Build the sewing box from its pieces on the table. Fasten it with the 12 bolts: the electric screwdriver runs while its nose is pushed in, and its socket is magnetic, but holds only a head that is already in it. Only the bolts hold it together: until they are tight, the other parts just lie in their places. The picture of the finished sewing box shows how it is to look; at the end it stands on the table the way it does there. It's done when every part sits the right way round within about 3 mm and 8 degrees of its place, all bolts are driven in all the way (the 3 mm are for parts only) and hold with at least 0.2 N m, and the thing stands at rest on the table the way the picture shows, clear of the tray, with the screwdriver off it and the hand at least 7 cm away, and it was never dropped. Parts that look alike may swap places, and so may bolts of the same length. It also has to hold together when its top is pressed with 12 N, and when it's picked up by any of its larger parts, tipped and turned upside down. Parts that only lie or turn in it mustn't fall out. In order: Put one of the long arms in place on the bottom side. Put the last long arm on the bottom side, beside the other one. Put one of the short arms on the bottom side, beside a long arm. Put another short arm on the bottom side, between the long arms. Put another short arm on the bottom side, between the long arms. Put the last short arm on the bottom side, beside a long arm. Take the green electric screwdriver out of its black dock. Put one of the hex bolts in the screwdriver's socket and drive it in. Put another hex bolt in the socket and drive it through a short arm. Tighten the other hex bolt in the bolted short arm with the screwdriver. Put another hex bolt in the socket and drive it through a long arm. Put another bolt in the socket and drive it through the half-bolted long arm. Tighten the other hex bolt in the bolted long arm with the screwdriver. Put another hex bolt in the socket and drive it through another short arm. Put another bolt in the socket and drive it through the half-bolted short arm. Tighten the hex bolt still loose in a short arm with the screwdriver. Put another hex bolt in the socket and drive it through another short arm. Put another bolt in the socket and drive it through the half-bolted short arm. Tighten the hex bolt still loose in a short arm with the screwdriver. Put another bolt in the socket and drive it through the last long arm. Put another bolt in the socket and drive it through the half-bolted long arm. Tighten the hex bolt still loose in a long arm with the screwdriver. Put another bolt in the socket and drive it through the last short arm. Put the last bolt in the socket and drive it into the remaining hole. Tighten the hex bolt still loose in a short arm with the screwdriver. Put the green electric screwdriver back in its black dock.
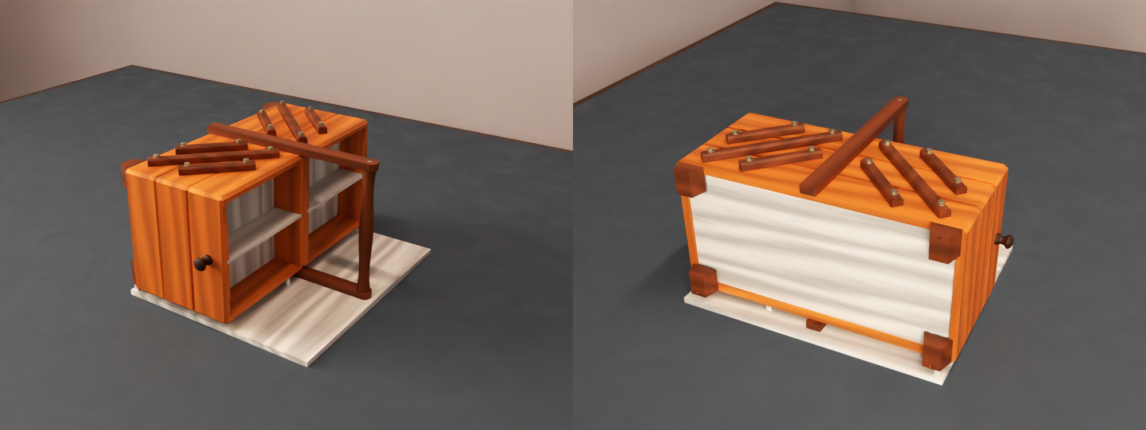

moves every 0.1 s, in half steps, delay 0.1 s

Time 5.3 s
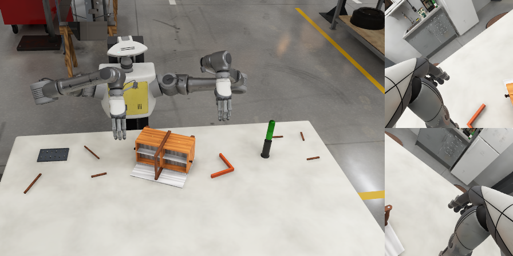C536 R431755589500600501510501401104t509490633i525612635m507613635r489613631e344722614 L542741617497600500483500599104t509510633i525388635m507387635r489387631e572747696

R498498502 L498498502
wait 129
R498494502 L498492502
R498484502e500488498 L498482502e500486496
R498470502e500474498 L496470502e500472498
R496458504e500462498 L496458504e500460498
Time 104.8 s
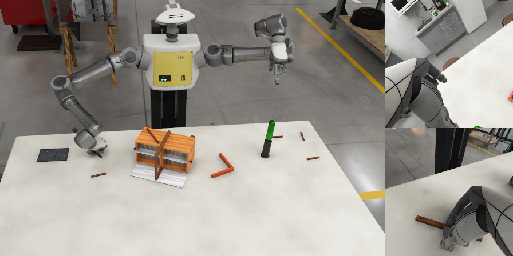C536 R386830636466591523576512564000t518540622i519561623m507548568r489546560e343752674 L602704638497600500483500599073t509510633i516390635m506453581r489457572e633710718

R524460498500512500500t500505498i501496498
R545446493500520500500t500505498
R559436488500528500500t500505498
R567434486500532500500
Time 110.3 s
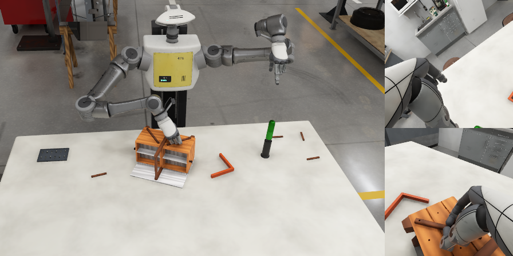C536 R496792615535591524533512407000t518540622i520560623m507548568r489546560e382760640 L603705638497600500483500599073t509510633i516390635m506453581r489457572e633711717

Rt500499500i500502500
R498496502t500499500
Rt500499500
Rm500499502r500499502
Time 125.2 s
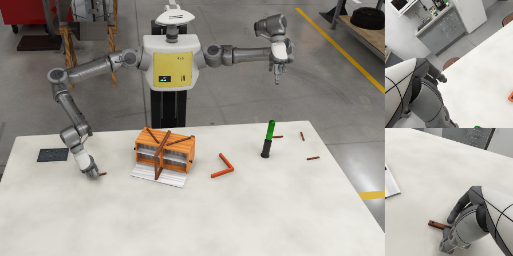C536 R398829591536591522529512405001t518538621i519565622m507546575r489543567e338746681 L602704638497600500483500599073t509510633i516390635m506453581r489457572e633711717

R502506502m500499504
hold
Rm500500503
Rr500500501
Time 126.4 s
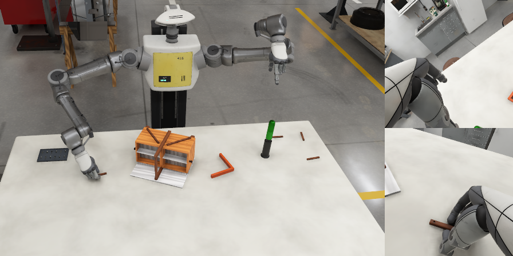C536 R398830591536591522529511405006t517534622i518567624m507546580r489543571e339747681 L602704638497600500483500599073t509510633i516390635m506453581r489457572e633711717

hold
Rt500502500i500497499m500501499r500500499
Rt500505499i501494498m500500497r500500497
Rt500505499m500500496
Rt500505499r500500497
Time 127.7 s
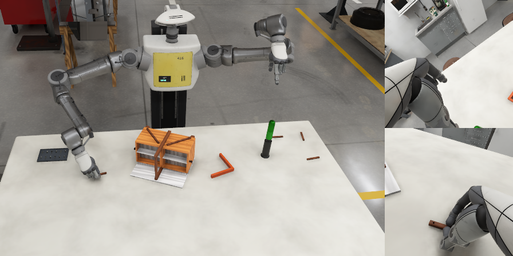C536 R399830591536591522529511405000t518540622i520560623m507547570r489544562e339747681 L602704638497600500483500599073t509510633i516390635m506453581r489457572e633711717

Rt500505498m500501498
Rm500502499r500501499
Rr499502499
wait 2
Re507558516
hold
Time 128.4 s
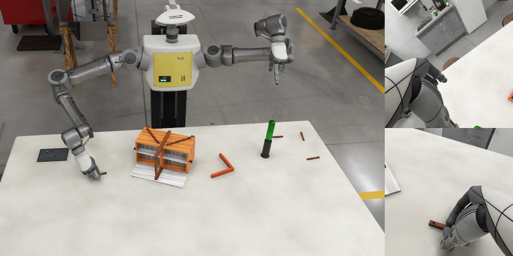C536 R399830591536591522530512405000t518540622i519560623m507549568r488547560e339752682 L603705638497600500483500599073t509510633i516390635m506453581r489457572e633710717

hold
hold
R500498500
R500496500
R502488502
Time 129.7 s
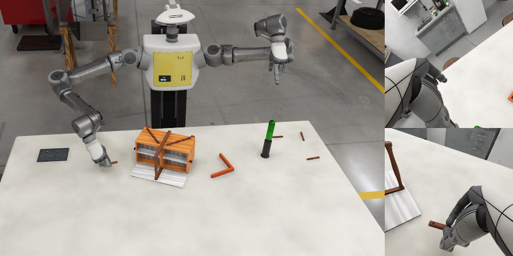C536 R417810594535591523531512406000t518540622i519560623m507549568r488547560e340747679 L602704638498600500483500599073t509510633i516390635m506453581r489457572e633710718

R573428515502498498500
R573430515500496500500
R573432515
R575432517500498498500
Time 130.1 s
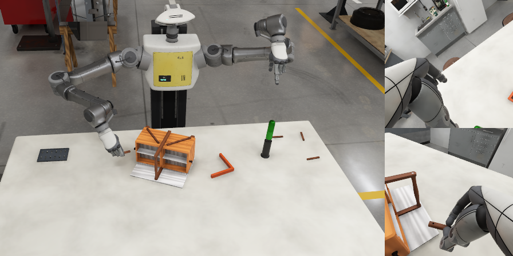C536 R435793597534591524533512406000t518540622i519560623m507549568r488547560e344746672 L602704638498600500483500599073t509510633i516390635m506453581r489457572e633710718

R575436517500496498500
R579448515
R585464516500496500500
R591478516
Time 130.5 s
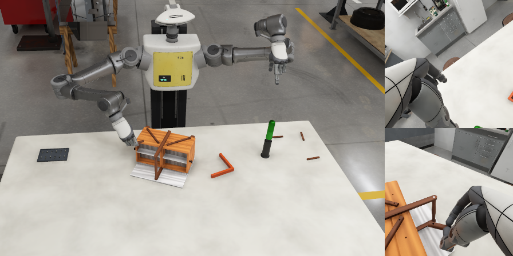C536 R451782600534591525535512407000t518540622i519560623m507549568r488547560e352746661 L603704638498600500483500599073t509510633i516390635m506453581r489457572e633710718

R593486516500496498500
R595492518500496498500
R597494518500496500500
R595496518
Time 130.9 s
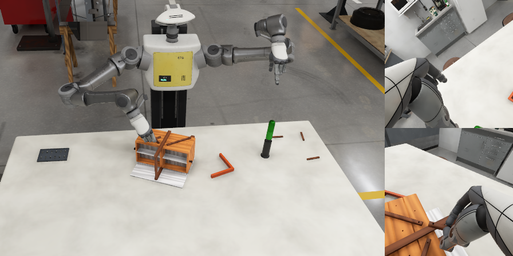C536 R474780604533591526538513408000t518540622i519560623m507549568r488547560e366751648 L603704638498600500483500599073t509510633i516390635m506453581r489457572e633710718

R591502518500498498500e573516453
R589512520500496498500
R585520518
R563526512498498500500
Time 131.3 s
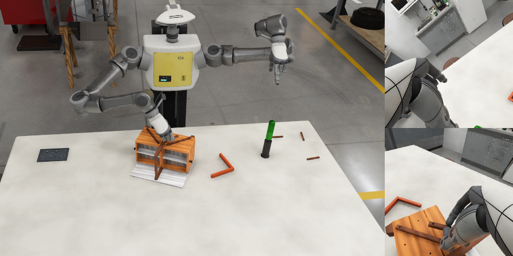C536 R494782608533590528540513409000t518540622i519560623m507549568r488547560e383756639 L603705638498600500483500599073t509510633i516390635m506453581r489457572e633710718

R539530511
R518522505
R504510502500500498500
R498502502
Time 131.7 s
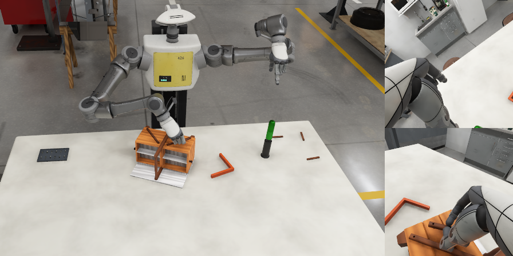C536 R500787609532591527541513410000t518540622i519560623m507549568r488547560e388760638 L603705638497600500483500599073t509510633i516390635m506453581r489457572e633710718

hold
hold
hold
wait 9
R496502502500502500500
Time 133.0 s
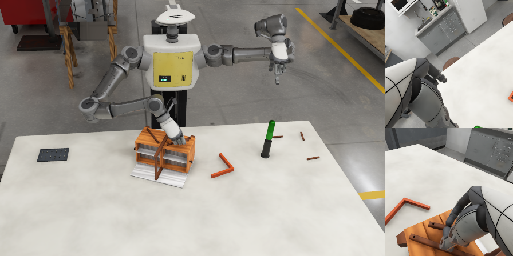C536 R500787609533590528541513410000t518540622i519560623m507549568r488547560e388760638 L603705638497600500483500599073t509510633i516390635m506453581r489457572e633710718

R496506504500506500500
R496510504500508500500
R494514502500508500500
R496514502
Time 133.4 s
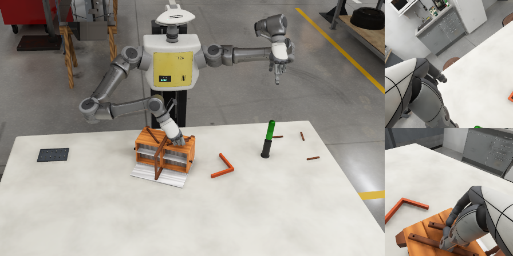C536 R500789609534590526537513408000t518540622i519560623m507549568r488547560e387762639 L603705638497600500483500599073t509510633i516390635m506453581r489457572e633710718

R498512502
R498508502
R498504502
Rt500502499i500498499
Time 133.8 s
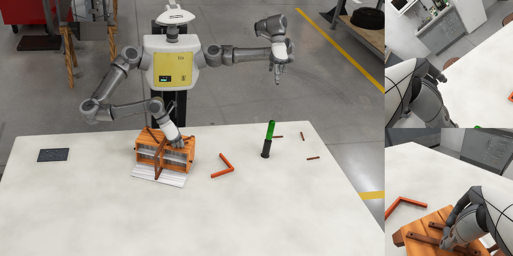C536 R499792609534590526536513407000t518540622i519560623m507549568r488547560e387764639 L603705638497600500483500599073t509510633i516390635m506453581r489457572e633710718

Rt500499500i500501500
hold
R498496500t500499500
Rt500499500i500502500m500499503r500499503
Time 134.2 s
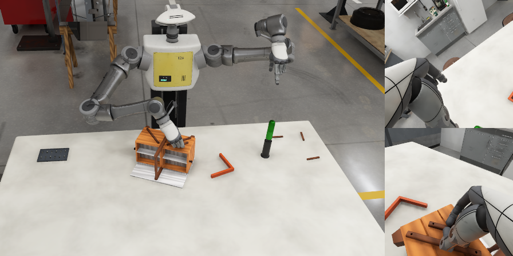C536 R499792609534590526536513407000t518539622i519561623m507549568r488547560e387763639 L603705638497600500483500599073t509510633i516390635m506453581r489457572e633710718

Rm500498507r501497506
Rt500499500m500498508r501497507
Rm499499508r501498507
Rr500499505
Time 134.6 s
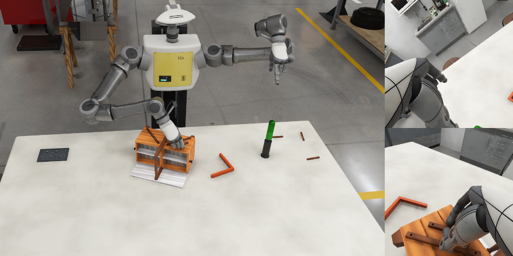C536 R499792609534590526536513407000t518539622i519563623m507547575r489544566e387763639 L603705638497600500483500599073t509510633i516390635m506453581r489457572e633710718

Ri499501500r500500504
Rm500501502
Rr500500501
hold
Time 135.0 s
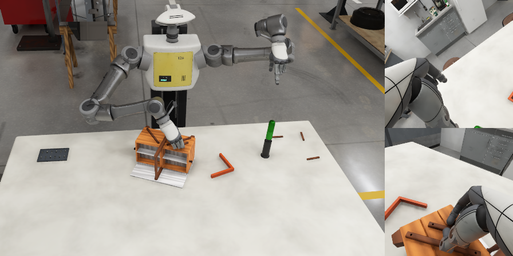C536 R499792609534590526536513407001t518538622i519564624m507547580r489543571e387763639 L603705638497600500483500599073t509510633i516390635m506453581r489457572e633710718

Ri500499500m500500501
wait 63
R498496504
R496490504
R494482502
R480476501500496500500
R458472501500490500500
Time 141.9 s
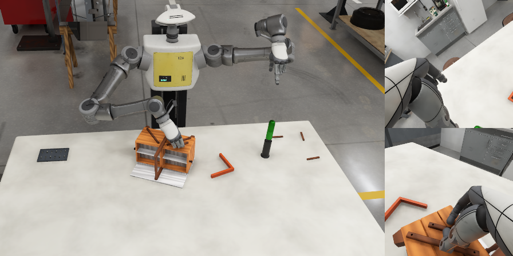C536 R499789609534590526536513408001t518538622i519564624m507547580r489543571e386761639 L603705638497600500483500599073t509510633i516390635m506453581r489457572e633710718

R432468500500482500500
R414468498500478500500t500498500i500501500
R406468498500476500500t499495500i499504500
R404468498500474500500t499493500i499507500
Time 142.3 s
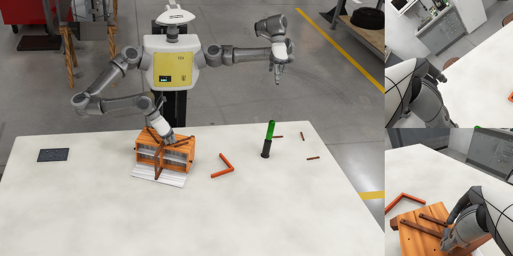C536 R484783608530591530548512413002t518537622i519564624m507547580r489543571e370752645 L603704638497600500483500599073t509510633i516390635m506453581r489457572e633710718

R404468498500474500500
R404470498502474500500
R404470498502474500500
R406468498502474500500
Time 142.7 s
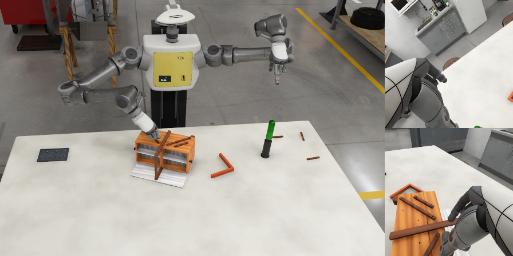C536 R463777608524591535564512424012t517531622i518571624m507547580r489543571e356743655 L603704638497600500483500599073t509510633i516390635m506453581r489457572e633710718

R406468496502474500500
R404470496500474500500
R406472498500474500500
R408472498502474502500
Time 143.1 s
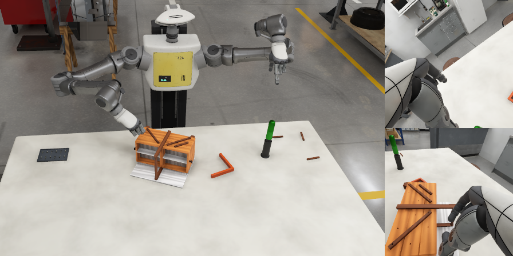C536 R440769607517591538579511439012t516531622i518571624m507547580r489543571e348736663 L603704638497600500483500599073t509510633i516390635m506453581r489457572e633710718

R408472500502474502500
R406474500502474500500
R406476502502474500500
R404474504502474502500e493480508
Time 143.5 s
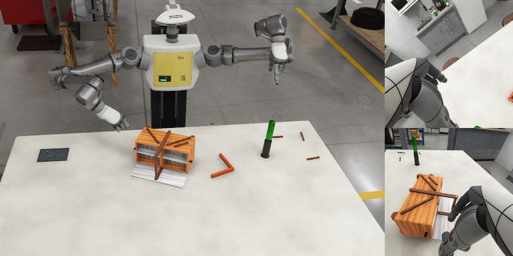C536 R423764607510591540588511453012t516531622i518571624m507547580r489543571e345732667 L603704638497600500483500599073t509510633i516390635m506453581r489457572e633710718

R410474504502476502500
R418472501500476502500
R440480500500482502500
R466488500502490502500
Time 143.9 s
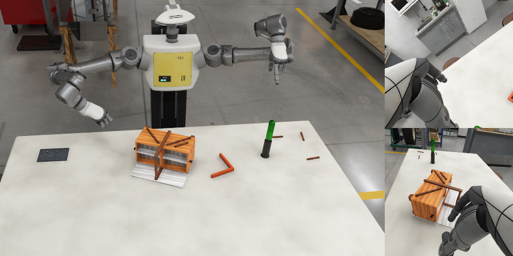C536 R403759607503591541595511470012t516531622i518571624m507547580r489543571e344729669 L602704638497600500483500599073t509510633i516390635m506453581r489457572e633710718

R486494501
hold
hold
hold
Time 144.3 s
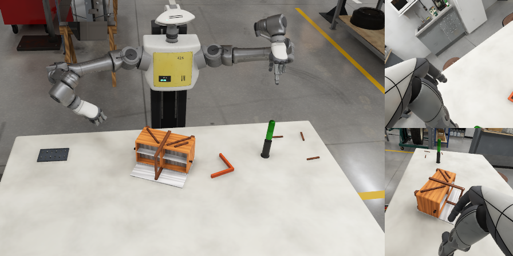C536 R401758607501591542595512472012t516531622i518571624m507547580r489543571e344729668 L602704638497600500483500599073t509510633i516390635m506453581r489457572e633710718

hold
B499501500
B494507500
B485516500
B479522500
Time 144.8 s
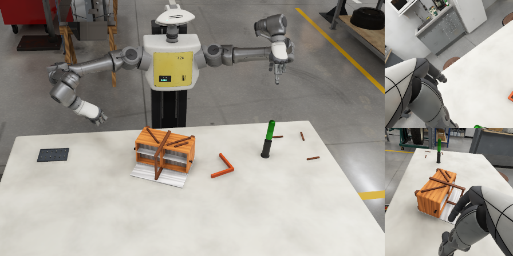C536 R403759609502591542595512472012t516531622i518571624m507547580r489543571e347728672 L604704640498600500483499599073t509510633i516390635m506453581r489457572e636710721

B481520500
B490511500
hold
hold
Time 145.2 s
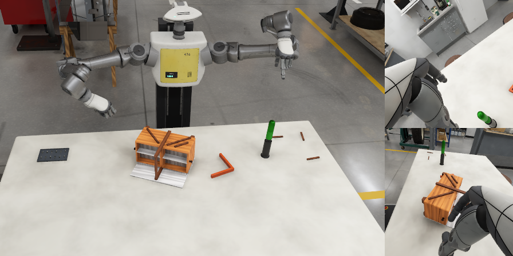C536 R410757617501591541595512471012t516531622i518571624m507547580r489543571e352729677 L611705649497600499483500599073t509510633i516390635m506453581r489457572e640710727

hold
hold
hold
hold
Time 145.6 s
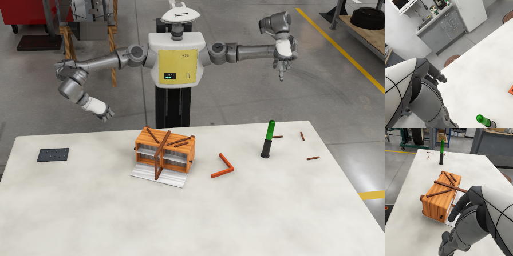C536 R409758617501591542595512472012t516531622i518571624m507547580r489543571e351728677 L610704648498600499483500599073t509510633i516390635m506453581r489457572e640710727

hold
hold
hold
hold
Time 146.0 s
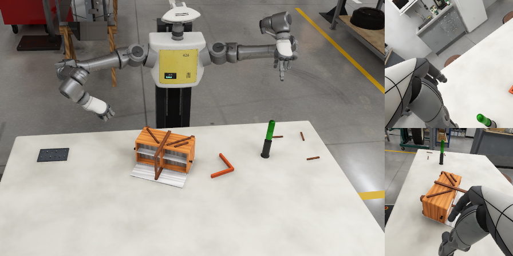C536 R408758616501591542595512472012t516531622i518571624m507547580r489543571e352729677 L610705647497600500483500599073t509510633i516390635m506453581r489457572e640710727

hold
hold
hold
hold
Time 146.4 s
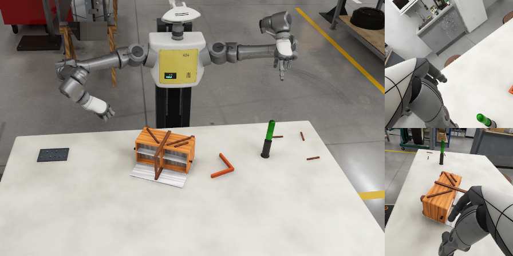C536 R408758616501591542595512472012t516531622i518571624m507547580r489543571e352729677 L610704647497600500483500599073t509510633i516390635m506453581r489457572e640710727

hold
hold
hold
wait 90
L502498498498500500500
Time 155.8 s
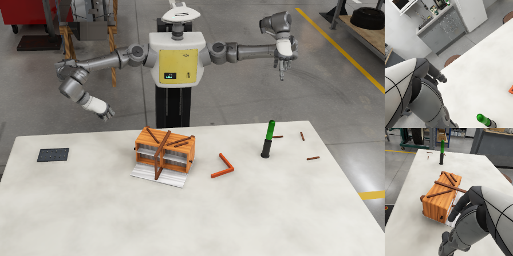C536 R408758616501591542595512472012t516531622i518571624m507547580r489543571e352729677 L610704647497600500483500599073t509510633i516390635m506453581r489457572e640710727

L507498490494502498500
L511498481490502493500e500502500
L516496471485504489500
L525492462479504485500e502504504
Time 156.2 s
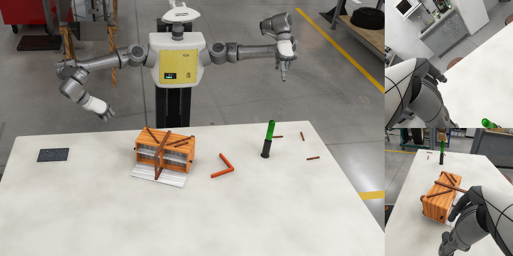C536 R408758616501591542595512472012t516531622i518571624m507547580r489543571e352729677 L613704641504600491486510599073t509510633i516390635m506453581r489457572e640711727

L531490452473506480500e504504506
L538488446470510474500e503506508
L542484441468512466500e503506510
L544480439465514456500e503508510
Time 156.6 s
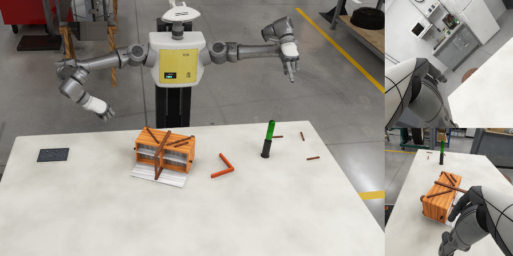C536 R408758616501591542595512472012t516531622i518571624m507547580r489543571e352728677 L624700626524592469498532595073t509510633i516390635m506453580r489457572e641711729

L542474439463518445500e503508514
L538472444464522436500e505508516
L529468448465524426500e505510516
L515470453466530414500e505508518
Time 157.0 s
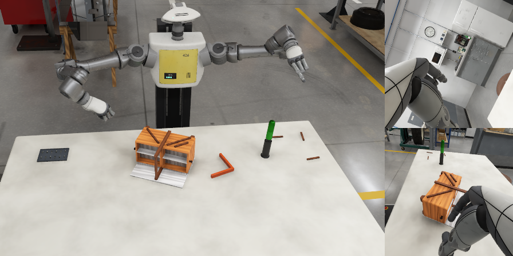C536 R408758616501591542595512472012t516531622i518571624m507547580r489543571e352728677 L634692611556560443535546582073t509510633i516390635m506453580r489457572e641712732

L497472462470534402500e505508520
L481464477473534388500e502496524
L470452496476530374500e500486532
L465440518479524362500e497472540
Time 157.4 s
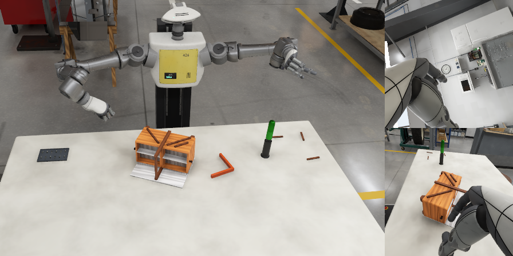C536 R408758616501591542595512472012t516531622i518571624m507547580r489543571e352729677 L632679605565501424575514565073t509510633i516390635m506453580r489457572e642710739

L462440534484518353500
L459458543488514347500e492456554
L465492548496512347500
L477530549506510348500
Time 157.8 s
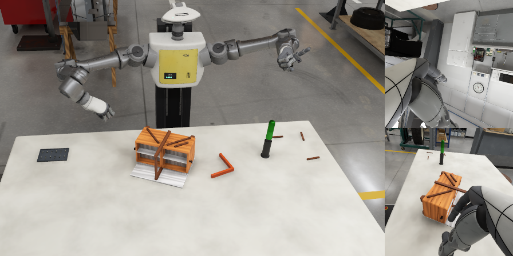C536 R408758616501591542595512472012t516531622i518571624m507547580r489543571e352728677 L618666613520442421552438559073t509510633i516390635m506453580r489457572e640701751

L495568550514510353500
L522598556525510361500
L550622563535510368500e484480563
L577630573540508378500
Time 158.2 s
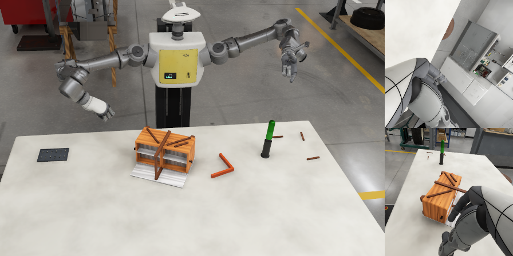C536 R408758616501591542595512471012t516531622i518571624m507547580r489543571e352728677 L616688624460470414471415544073t509510633i516390635m506453580r489457572e636695766

L601634585547506389500e484494557
L616634598555504401500e484500553
L623620610558504416500e483500549
L623606618559502428500e483500545
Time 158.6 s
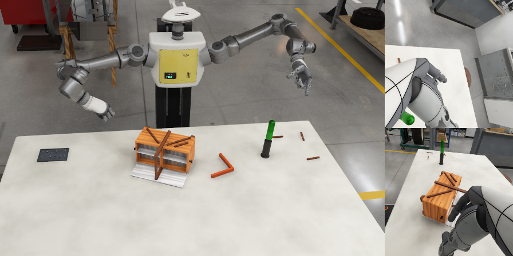C536 R408758616501591542595512471012t516531622i518571624m507547580r489543571e352729677 L643726648460543419415451517073t509510633i516390635m506453580r489457572e632694779

L614592622556500440500e485504539
L604576619553498449500e488504535
L589560612549498461500e490504527
L574548601542498469500e491504521
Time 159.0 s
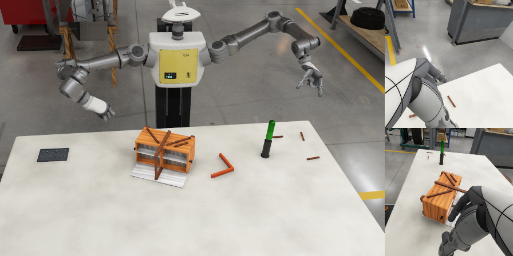C536 R408758616501591542595512471012t516531622i518571624m507547580r489543571e352728677 L665745675481579442402479504073t509510633i516390635m506453580r489457572e628694788

L557536584536496476500e493504516
L540522563527496484500
L523512540517498491500e498502504
L511504521508500497500
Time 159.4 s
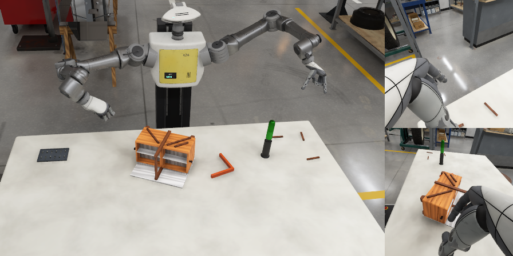C536 R408758616501591542595512471012t516531622i518571624m507547580r489543571e352729677 L673750687490589455401488499073t509510633i516390635m506453580r489457572e626695792

hold
hold
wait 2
L498500502t501497501i500501501
L498504502t501493501i500505501
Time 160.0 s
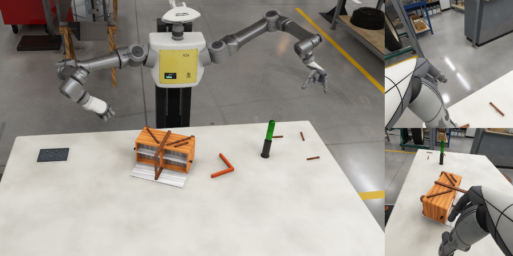C536 R408758616501591542595512472012t516531622i518571624m507547580r489543571e352729677 L674751688490590457401489499072t509510633i516390635m506453580r489457572e626695792

L498512504t502490501i500508501
L495538508t502489500i500510500
L495566510t502491500i500510500
L495582514t502491498i500510497e504504496
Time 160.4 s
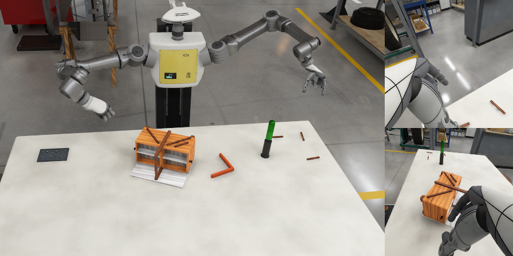C536 R408758616501591542595512472012t516531622i518571624m507547580r489543571e352729677 L673759689490590457401489499053t511497634i516402636m506453580r489457572e626695792

L493588516500498498500t502491495i500510494
L493586516t503490491i500510490
L493584516t503490490i500509491
L493584516t502490493i500509494e513508481
